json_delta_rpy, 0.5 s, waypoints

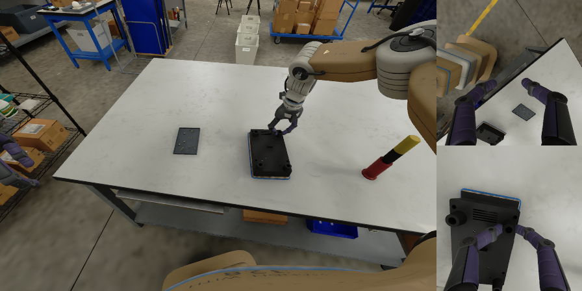R 512 -387 63, 8 -4 -100, -16 -99 3, 17, tips 0 -18 145, 0 16 146. L 370 290 277, 0 1 -100, 90 43 0, 44, tips 0 30 146, 0 -30 146. Base. Head -15 50. Camera 99 -20 575, 62 -17 -77, -26 -97 0

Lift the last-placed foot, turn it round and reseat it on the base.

{"right": {"position": {"x": 0.5, "y": 0.1, "z": 0.3}, "rotation": {"roll": 0.0, "pitch": -0.1, "yaw": -1.0}, "grip": 0.01, "thumb": {"thumb_x": 0.0, "thumb_y": 3.4, "thumb_z": -1.1}, "index": {"index_x": 0.0, "index_y": -5.5, "index_z": -2.1}}, "left": {"position": {"x": 0.0, "y": -0.2, "z": 0.2}, "thumb": {"thumb_x": 0.0, "thumb_y": 0.8, "thumb_z": -0.1}, "index": {"index_x": 0.0, "index_y": 0.0, "index_z": -0.2}}, "base": {"forward": 0.0, "left": 0.1, "turn_left": 0.0}, "head": {"pan": 0.1, "tilt": 0.0}}
